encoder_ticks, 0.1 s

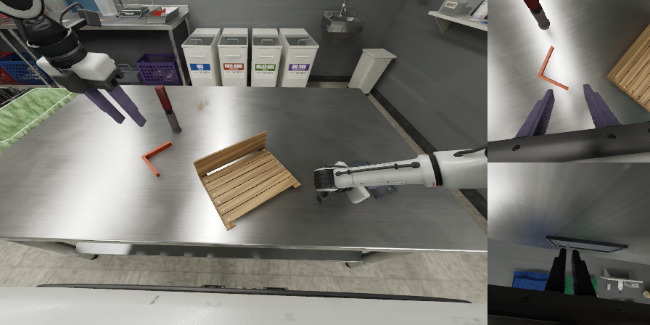R joints 82 38 -128 98 40 -105 -29, 467 -446 35, 24 -87 -42, 96 27 0, 11. L joints 99 59 -81 96 91 -96 26, 514 329 255, 20 -4 -98, -17 -98 1, 56. Torso joints 326. Base. Head 2 51. Camera 146 2 529, 63 2 -78, 3 -100 0
2986,2480,592,3160,2498,848,1721,11,3175,2725,1130,3135,3086,958,2348,56,326,0,0,2048,2067,2627

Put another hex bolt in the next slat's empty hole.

2987,2487,589,3157,2492,858,1716,11,3175,2725,1130,3135,3086,958,2349,56,326,0,0,2048,2066,2627
